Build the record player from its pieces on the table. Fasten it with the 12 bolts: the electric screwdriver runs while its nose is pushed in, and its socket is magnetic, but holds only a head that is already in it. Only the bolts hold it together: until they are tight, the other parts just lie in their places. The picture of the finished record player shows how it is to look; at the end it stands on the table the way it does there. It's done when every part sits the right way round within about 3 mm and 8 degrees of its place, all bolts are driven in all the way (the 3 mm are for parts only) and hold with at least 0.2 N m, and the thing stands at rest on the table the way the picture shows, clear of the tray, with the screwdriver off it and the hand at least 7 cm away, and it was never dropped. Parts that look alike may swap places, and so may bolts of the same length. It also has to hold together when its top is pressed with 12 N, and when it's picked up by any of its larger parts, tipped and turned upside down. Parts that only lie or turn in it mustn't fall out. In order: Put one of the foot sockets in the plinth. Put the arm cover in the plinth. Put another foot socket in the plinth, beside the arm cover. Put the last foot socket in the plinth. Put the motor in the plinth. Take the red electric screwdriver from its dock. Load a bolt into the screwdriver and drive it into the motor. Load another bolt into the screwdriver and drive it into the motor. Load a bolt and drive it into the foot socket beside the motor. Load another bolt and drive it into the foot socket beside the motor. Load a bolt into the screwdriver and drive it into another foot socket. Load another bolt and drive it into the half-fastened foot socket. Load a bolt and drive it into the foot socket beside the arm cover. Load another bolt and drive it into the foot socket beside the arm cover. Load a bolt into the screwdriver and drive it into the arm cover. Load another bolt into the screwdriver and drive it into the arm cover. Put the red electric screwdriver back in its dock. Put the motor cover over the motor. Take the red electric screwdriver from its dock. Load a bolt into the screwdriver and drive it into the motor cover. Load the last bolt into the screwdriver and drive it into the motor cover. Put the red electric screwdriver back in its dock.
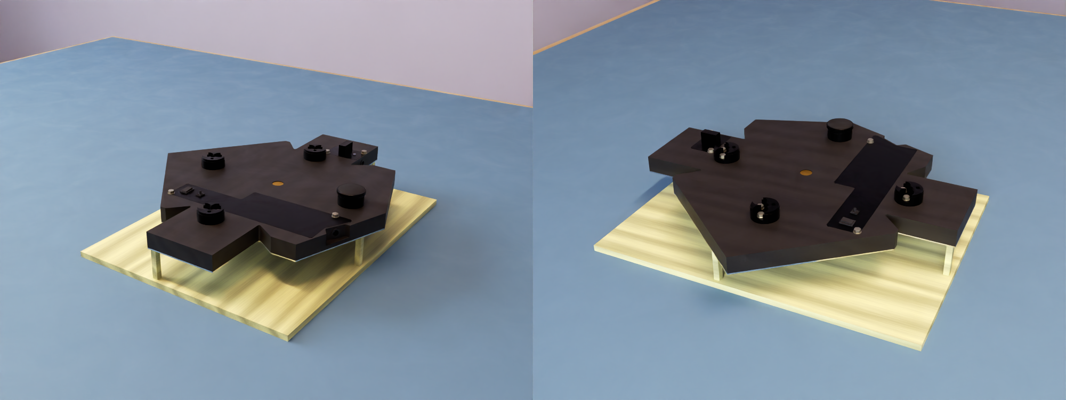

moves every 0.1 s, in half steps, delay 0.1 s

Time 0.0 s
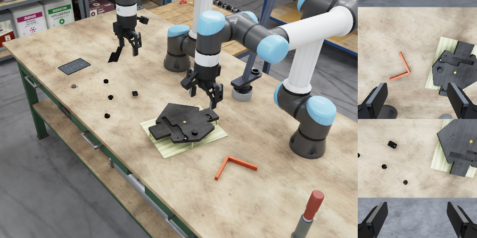C540 R458679572499600499567500426085 L528679492500600500433499574086

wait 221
R498506500
R492514500500500500495
R485526499
R479540498500500500491
R469554498
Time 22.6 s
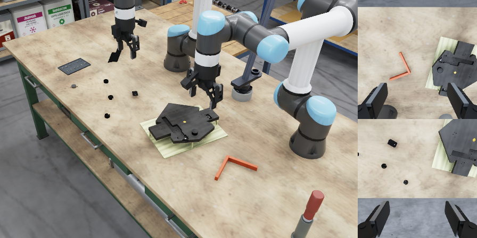C540 R456683572499600499567500426075 L528679492500600500433499574086

R461568500500500500494
R459578498
R458582495500500500494
R456586493
R452588494498500502495
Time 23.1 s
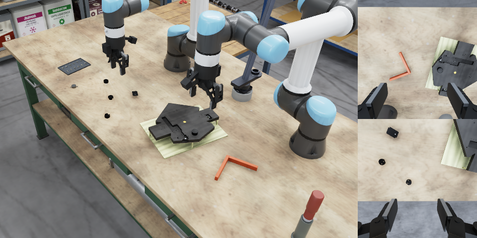C540 R445702571500600500567500426061 L528679492500600500433499574086

R450588496
R454578495
R460566496
R467554499500500502495
R477538499
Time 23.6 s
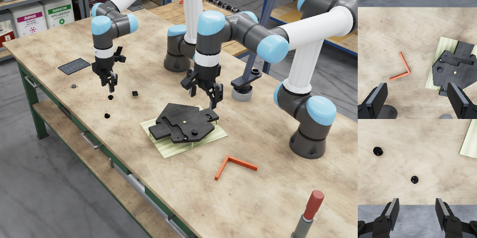C540 R433723570500600500567500426051 L528679492500600500433499574086

R485526497
R493512497
hold
hold
hold
hold
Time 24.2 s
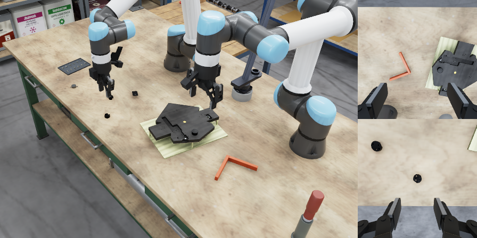C540 R430728569499600500567500426051 L528679492500600500433499574086

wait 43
R500502500
R498510500500502500500
R498522500500504500494
R500542500500508500500
R500560502500512500500
R500572502500514500500
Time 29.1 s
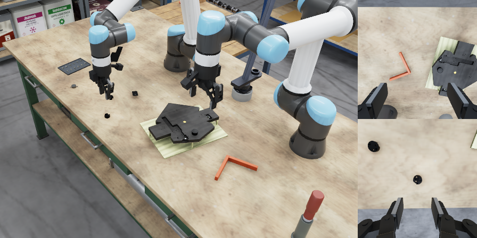C540 R430733569499600500564500424045 L528679492500600500433499574086

R500578502498514500500
R500574500498512500500
R498560500498508502493
R498546498498504502500
R500536500500502500500
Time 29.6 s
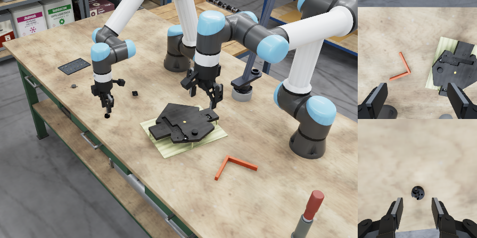C540 R430752569499600500556500417038 L528679492500600500433499574086

R500524498
R502518500
R502510500
R500506500
hold
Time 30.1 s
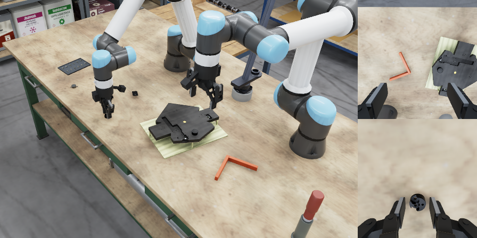C540 R430758569499600500555500416038 L528679492500600500433499574086

hold
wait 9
R500500500500500500462
hold
hold
hold
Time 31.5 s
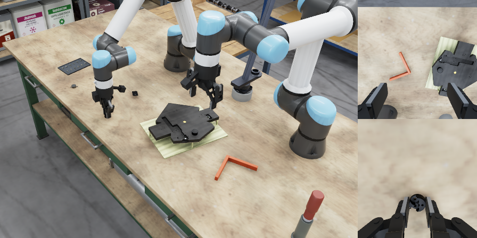C540 R430758569499600499555500416025 L528679492500600500433499574086

hold
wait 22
R500498500 L504500499
R500494500 L514500497
R500484500 L527500492
R502472500 L542500487
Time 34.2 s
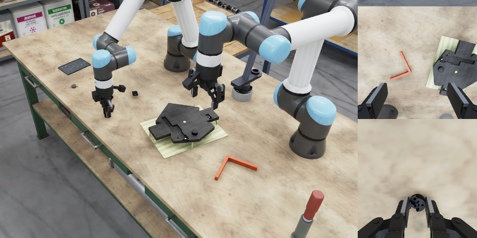C540 R430758569499600500555500416025 L530679491500600500433499574086

R506460501500504500500 L560498483
R515450501500508500500 L576496480
R529446502500514500500 L587496478
R545446501502520500500 L589498475
R561450499502528500500 L583500476
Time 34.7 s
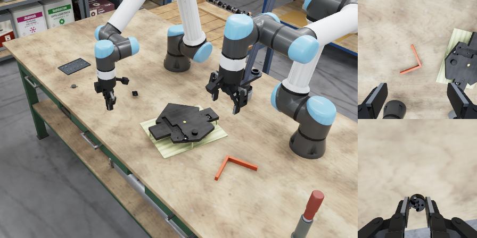C540 R435746570499600499548500412025 L549679486499600501433499574086

R576456502500534500500 L571500479
R589462504500540500500 L556500484
R591468505500542498500 L537500490
R593470505500542498500 L521500494
R593476505500540498500 L507500496
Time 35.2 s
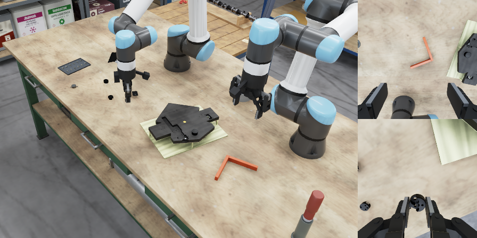C540 R457735570498600499515500401025 L564679481499600500433499574086

R595484503500542498500
R596490498500540498500
R595498496502538498500
R597504494500536500500
R596508492500536500500
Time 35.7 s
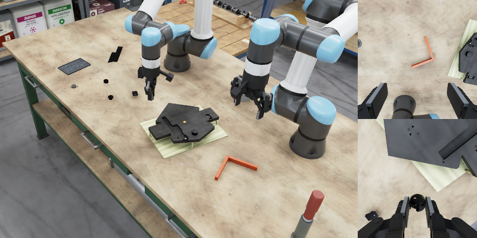C540 R482732570499600500477500403025 L564679481500600500433499574086

R590512489500532498500
R581518489500528498500
R565522490500524498500
R547524492498518498500
R532528495498512498500
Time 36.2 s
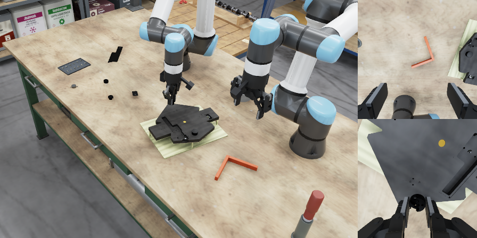C540 R504736567499600501452500412025 L564679481500600500433500574086

R520528498500506498500
R508524498
R500520500
R498512500
R498506500
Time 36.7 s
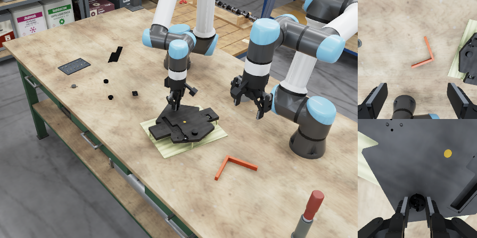C540 R507743567500600500449500414025 L564679481499600500433499574086

hold
hold
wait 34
R500502500
R500504498500502500500
R500504498
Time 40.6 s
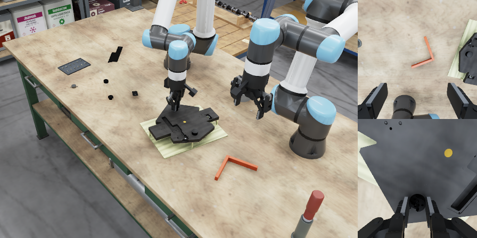C540 R507744567500600500449500414025 L564679481499600500433499574086

R502504498
R502506500
R500506500
R498504500
hold
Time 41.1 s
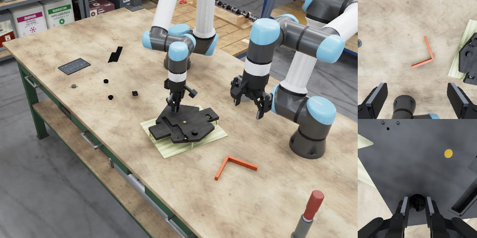C540 R507745566500600500448500414025 L564679481499600500433499574086

R500502500
hold
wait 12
R500500500500500500515
R500500500500500500509
hold
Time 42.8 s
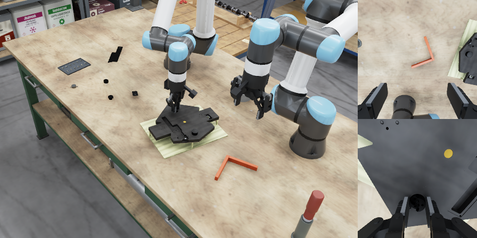C540 R507745566500600500448500414033 L564679481499600500433499574086

hold
hold
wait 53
R500496500
R500490500
R498478500
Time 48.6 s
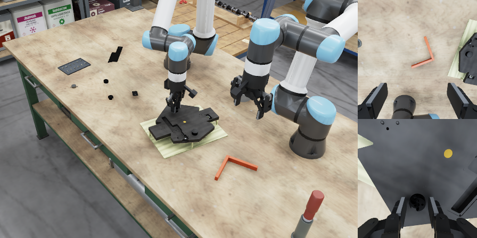C540 R507744566500600500448500414034 L564679481499600500433499574086

R495468505500496500500
R485464515500488500500
R473464526502482500500
R459466537502474500500
R445470548500464500506
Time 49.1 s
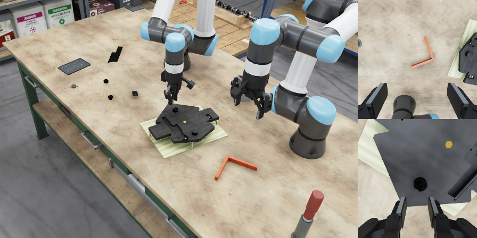C540 R503736571500600500457500410034 L564679481499600500433499574086

R435478559500456500500
R428486564502452500500
R422492567502450502500
R420492566500450502506
R420492568500450502500
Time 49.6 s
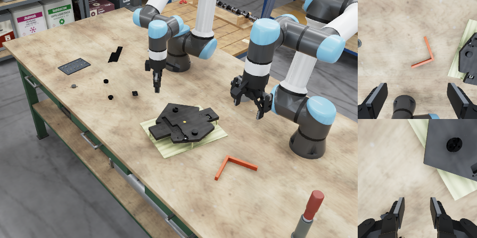C540 R486731585500600499493499400040 L564679481499600500433499574086

R424492567502450502500
R426494565502450502500
R425494561502454502500
R436494554502462502500
R450494543502468502505
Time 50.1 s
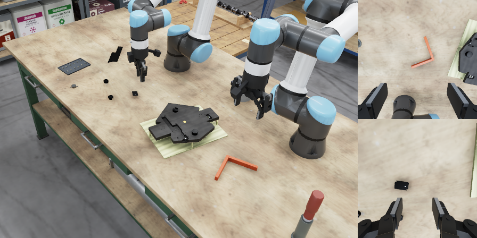C540 R466729603500600499538499408046 L564679481499600500433499574086

R465496530502476502500
R475498519502484502500
R488498511
hold
R500500500500500500500
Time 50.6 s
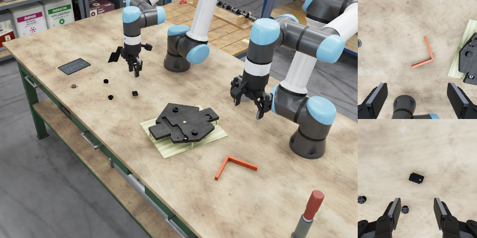C540 R457728611499600500555500417051 L564679481499600500433499574086

hold
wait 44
R500500500500498500500
R498506500500492500500
R498514500500482500500
R500522500500468500500
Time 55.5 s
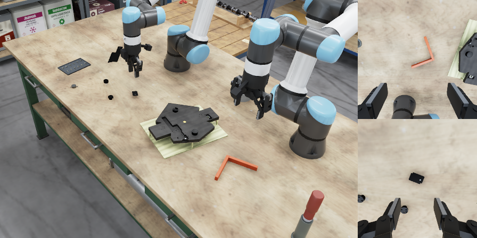C540 R457729611500600500559500419051 L564679481499600500433499574086

R500530500500452500494
R500540502500438500500
R500546502500430500500
R502546502498426500500
R502544502498426502500
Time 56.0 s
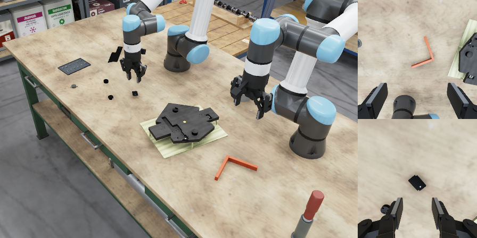C540 R457739611500600500592500460045 L564679481499600500433499574086

R503548504500428502500
R501548504500436500500
R500544502498450500500
R500538502498464500493
R502532502500480500500
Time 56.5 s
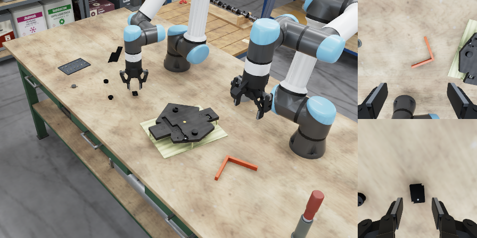C540 R457751612500600499599500516045 L564679481499600500433499574086

R502528500
R500524500
R500518500
R500510500
R500504500
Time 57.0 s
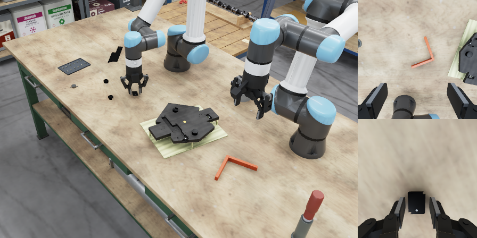C540 R458758612500600499598500522038 L564679481499600500433499574086

hold
hold
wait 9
R500500500500498500462
hold
hold
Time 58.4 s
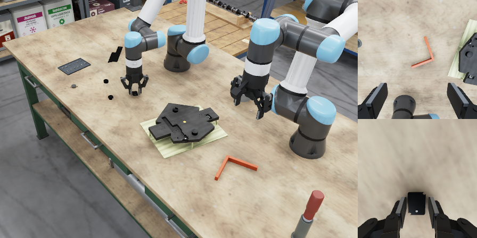C540 R458758612500600499597500523026 L564679481499600500433499574086

hold
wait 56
L498502502
R500496500500502500500 L494504509499500504500
R500488500 L485506517498500509494
R502472498502502498500 L473512528497500515500
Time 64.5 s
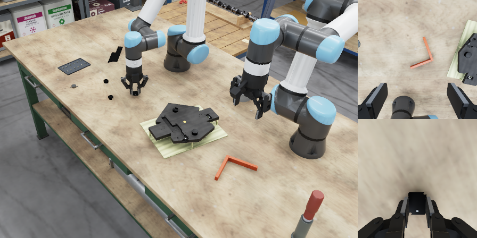C540 R458757612500600499598500522025 L563679482498600500433499574086

R503458495503502495500 L462516541496500521487
R507448486507502486500 L449520558494500528500
R515444472512504477500 L439522570493500534493
R524444456519508463500 L434522573492500539500
R531442442525510452500 L430524574492500540493
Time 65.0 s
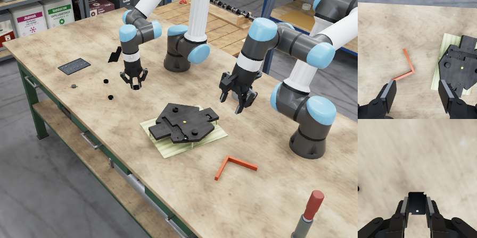C540 R460745608512599505597487519025 L551684496475597495435487575065

R539446431530512440500 L428526574492500540500
R545448421533514432500 L426528577492500540493
R544450417534514429500 L430526576492502540500
R543448413536514427500 L430526576493502542492
R545448411537516425500 L428526576493500542500
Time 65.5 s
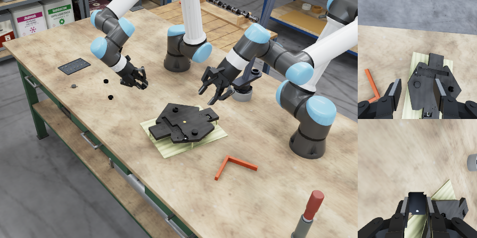C540 R471730588561574526577437498025 L532691517444582488442471576042

R542446409537516425500 L428524576492500540493
R540446410536516427500 L430522576492502540500
R539448412536516427500 L430524576492502540494
R537452415536516429500 L432524574492502540500
R534454417535516431500 L437522568494502538500
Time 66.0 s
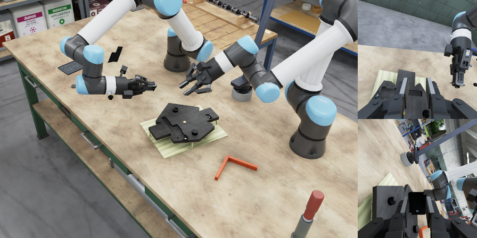C540 R482715564594514530525410465025 L513698537419557483454459579027

R528462429528514441500 L447518558494500532500
R519470443523512454500 L458516545495500526493
R512480461517508466500 L468512533496502519500
R509488474512506477500 L478508521497502515500
R505496487506504489500 L488504511
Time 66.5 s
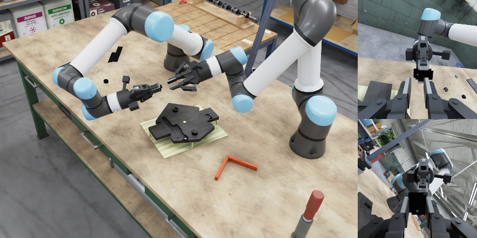C540 R488706549593470520485417446025 L501702550409536481465454581020

R501500496
hold
hold
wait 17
L498500498
L493502497
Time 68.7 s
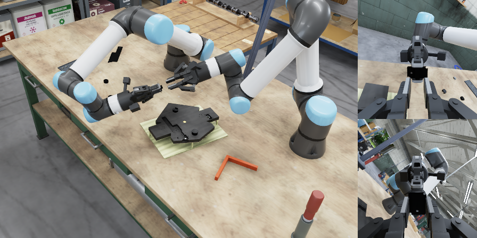C540 R488706548592467519482418445025 L500702551408534481466453581020

L487504497
L483506497
L481506496
L483506495
L485504497
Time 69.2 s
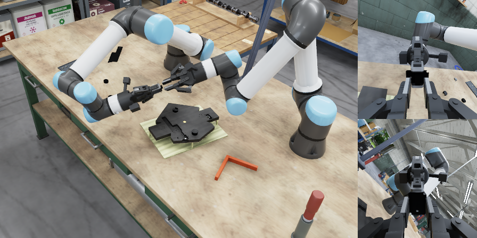C540 R488706548592467519482418445025 L496703550408534481466453581020

L489504498
L491502498
hold
L498500500
hold
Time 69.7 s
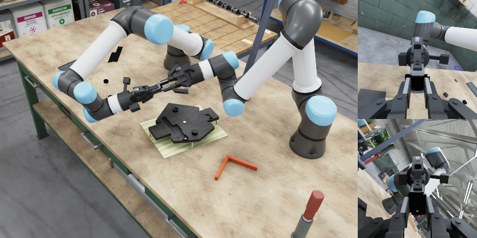C540 R488706548592467519482418445025 L494704549408534481466453581020

hold
hold
hold
hold
hold
hold
hold
hold
L500500500500500500480
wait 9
R500500500500500500514
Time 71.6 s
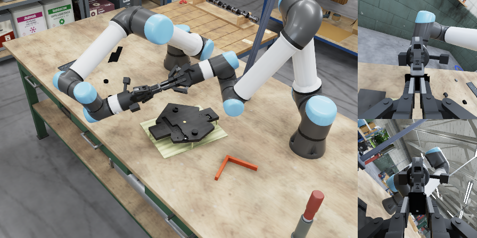C540 R488706548592467519482418445025 L494704549408534481466453581007

R500500500500500500513
hold
hold
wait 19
R498500500
R496502499 L504500501
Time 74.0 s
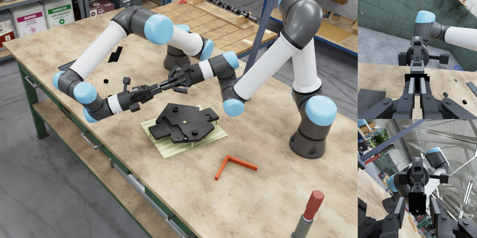C540 R488706548592467519482418445038 L494704549408534481466453581007

R490504500500500502500 L511502502501502496500
R480508504501502506500 L523508503501502487500
R470510510503504514500 L536516507501504477500
R459514521505506525500 L551526512503506467500
R452516533506510538500 L564536513505506454500
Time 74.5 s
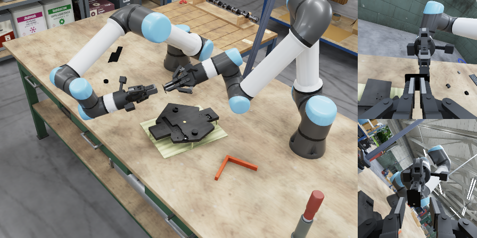C540 R483708550595473516486418444038 L500707550412544484463456582007

R442520547506512550500 L579548514506508441500
R438522556508514560505 L588554512506510433500
R434526565510518569500 L595558515508510429500
R433528569511518573500 L598560518508510429500
R433526571512518575500 L594560519506510431500
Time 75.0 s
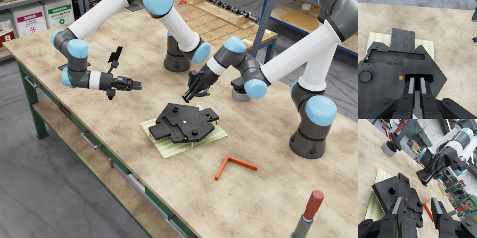C540 R466714564598521503518425437043 L522721554447584493451476584007

R434526573512518577500 L588558518507510435500
R433526571512516575500 L572554513507508443500
R429526572512516577500 L559550510505506454500
R429524572512518577500 L540546506503506467500
R431522572512518575500 L522542506502504479500
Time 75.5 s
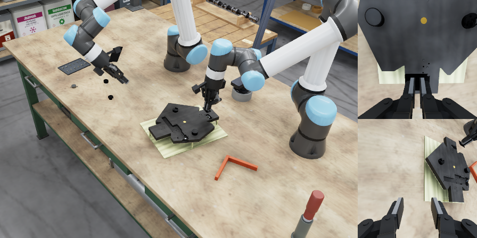C540 R448722584564577494547455424043 L543735558493600500451497587007

R435522569513516571500 L509534502
R440520564512514567500 L500526502500500498500
R450514555510512557500 L498518500
R460510545509508545507 L500512500
R473508528507506531500 L500504500
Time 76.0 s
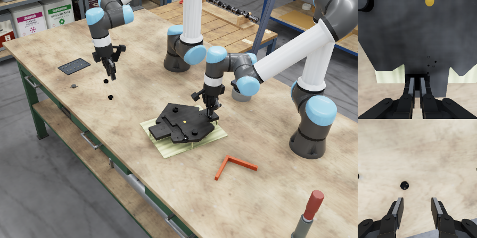C540 R432727601512599497550491414043 L544743558500600501452499587007

R483508516505504522500
R493504508
hold
R500500500
hold
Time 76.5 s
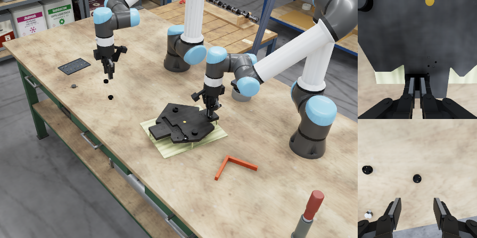C540 R429728604500600499548499412050 L544743558500600501452499587007

hold
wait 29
L500502500
L500502500498500500500
L500504500
L500506500496500501500
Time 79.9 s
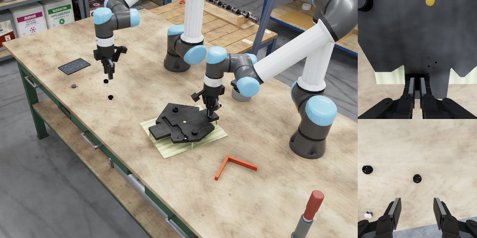C540 R429728604500600500548500412050 L544743558500600500452500587007

L500506500496500501500
L500504500
hold
L500502498
hold
hold
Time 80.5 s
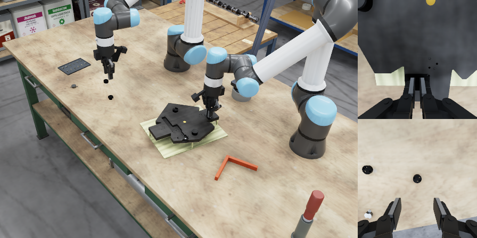C540 R429728604500600499548500412050 L544745558499600498452501587007

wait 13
L500502500
L500502502
hold
L502504502
L503504504
hold
hold
L502502502
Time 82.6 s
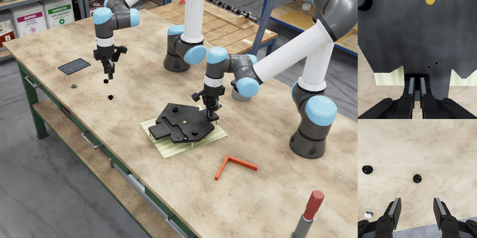C540 R429728604500600500548500412050 L545745559499600498451501587007

L503502504
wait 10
L500502502500500500514
L500502502500500500509
hold
hold
